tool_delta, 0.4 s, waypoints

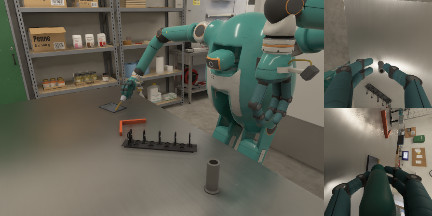R -232 438 1366, -30 40 -87, -14 -92 -38, 26, tips 0 -23 145, 12 21 146, -12 19 146. L 235 218 494, 0 100 0, -85 0 -52, 22, tips 0 20 145, 12 -19 147, -12 -18 146. Base. Camera 1259, -1 36 93, 100 2 0

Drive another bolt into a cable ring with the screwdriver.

R500502506500500500486t500527488i500478491m500481493 L500499500501501500501t500499500i500500500m500500500 B500501500
